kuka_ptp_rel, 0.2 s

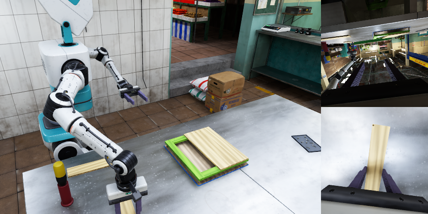R joints 85 117 -113 64 105 -66 42, 57 -772 795, 0 -1 -100, -99 17 0, 57. L joints 75 22 -118 95 56 32 13, 390 -167 922, 1 -100 0, 100 1 0, 76. Torso joints 339. Base. Camera -137 -1309 1555, 45 76 -47, 87 -50 2

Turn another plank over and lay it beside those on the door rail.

R: PTP_REL {A1 -3.24, A2 2.11, A3 5.36, A4 7.42, A5 -2.06, A6 -1.29, A7 5.35}
R: GRIP(46.5)
